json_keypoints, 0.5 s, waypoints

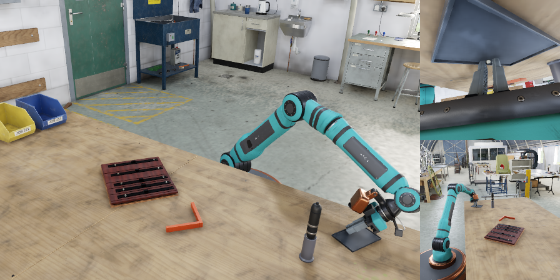R 469 686 19, 23 -67 -70, 95 31 1, 10. Base. Camera 1670 808 858, -77 -47 -43, -54 84 5
{"arm": {"points": [442.0, 767.0, 103.1, 454.9, 681.5, 18.5, 483.7, 691.1, 18.7]}, "base": [0.0, 0.0, 0.000]}

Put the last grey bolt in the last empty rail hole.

{"arm": {"points": [442.2, 767.0, 102.0, 456.3, 681.6, 17.7, 482.2, 690.1, 17.9]}}
